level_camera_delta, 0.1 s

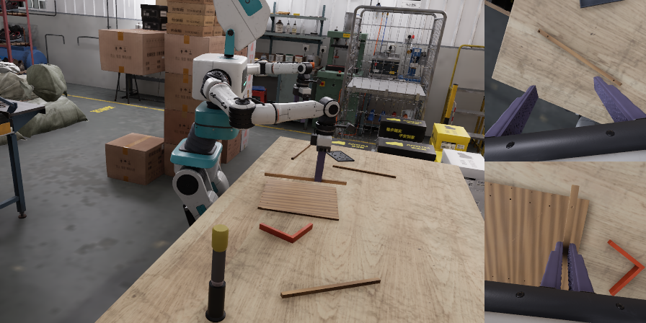R 313 537 1342, 0 100 0, -16 0 -99, 10. L 337 501 2090, 0 100 0, 25 0 -97, 100. Base. Camera 678, 2 35 94, 100 -7 0

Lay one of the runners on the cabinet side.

R500502500500500500490 L500500500
